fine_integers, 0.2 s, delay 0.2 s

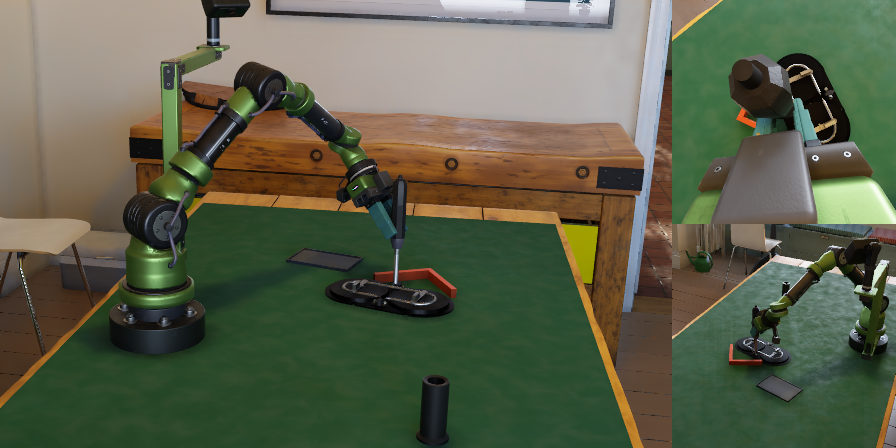R 401 323 888, 54 -39 -75, -53 -84 5, 28. Camera 495 -1532 1449, -11 95 -29, 99 12 3
40060,32282,88818,26300,-7316,9721,2771

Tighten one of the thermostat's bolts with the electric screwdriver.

39540,30954,88552,27120,-8080,9925,0
